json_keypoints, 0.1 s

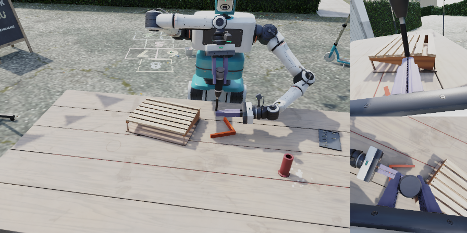R 437 3 276, 34 9 -94, 26 -96 1, 36. L 435 11 98, 0 -99 -12, -100 0 0, 2. Base. Camera 1634 -20 875, -82 -13 -56, -15 99 0
{"right": {"points": [396.6, -7.6, 388.2, 430.0, 29.8, 275.6, 444.7, -24.1, 276.0]}, "left": {"points": [434.6, 130.4, 112.0, 424.3, 11.2, 97.5, 445.8, 11.3, 97.6]}, "base": [0.0, 0.0, 0.000]}

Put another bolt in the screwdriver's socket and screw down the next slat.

{"right": {"points": [397.8, -7.8, 384.6, 433.1, 22.1, 272.1, 443.7, -16.8, 272.3]}, "left": {"points": [434.4, 130.1, 113.7, 424.7, 10.8, 100.6, 445.1, 10.9, 100.7]}, "base": [-0.1, 0.0, 0.000]}
